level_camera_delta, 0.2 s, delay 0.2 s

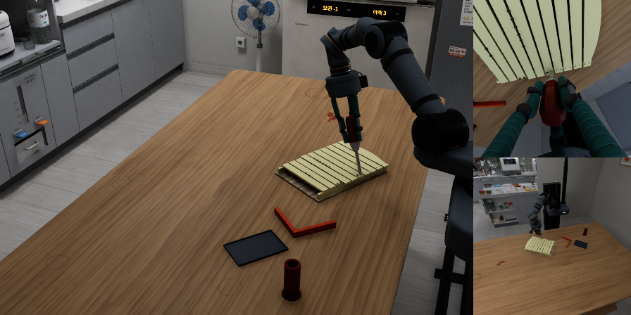R 349 797 1535, 21 94 -28, 45 16 88, 32. Base. Camera 945, -1 49 87, 100 2 0

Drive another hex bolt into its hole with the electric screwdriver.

R498487502501500500487 B500500500
